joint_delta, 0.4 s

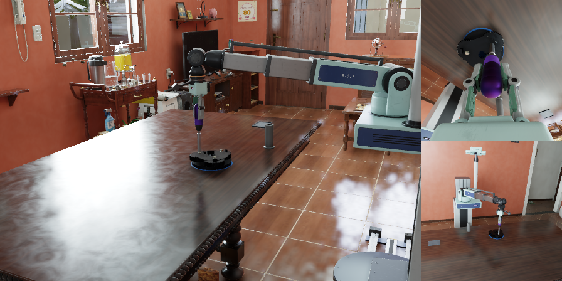R joints -22 97 146 147 0 -97 150, 745 277 204, 1 -1 -100, 78 -62 1, 33. Torso joints 605. Base. Camera -27 1755 578, 42 -86 -28, -90 -43 -2

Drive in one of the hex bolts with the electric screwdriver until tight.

R500496500500504505500467 B500500500
